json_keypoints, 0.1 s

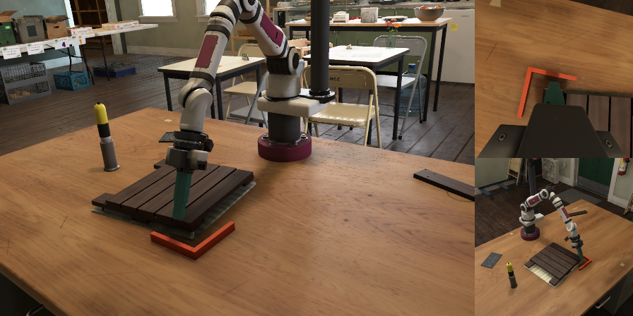R 539 77 68, 42 6 -91, 14 -99 0, 0. Camera 1049 673 506, -71 -59 -38, -62 78 -7
{"arm": {"points": [488.9, 70.1, 176.5, 537.4, 87.4, 67.6, 540.2, 67.6, 67.6]}}

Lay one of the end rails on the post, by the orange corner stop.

{"arm": {"points": [488.9, 70.0, 173.5, 537.4, 87.4, 64.6, 540.2, 67.6, 64.6]}}
